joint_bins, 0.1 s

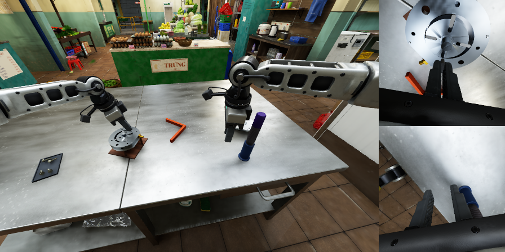R joints 98 34 -97 97 -84 86 -18, 460 -130 172, 0 0 -100, 98 -17 0, 28. L joints 90 45 -101 70 -77 66 -36, 573 267 109, 16 -24 -96, 85 52 1, 5. Torso joints 368. Base. Head 0 40. Camera 125 0 491, 77 0 -64, 0 -100 0

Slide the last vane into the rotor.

128 128 128 128 128 128 128 66 128 128 128 128 128 128 128 0 128 128 128 128 128 128
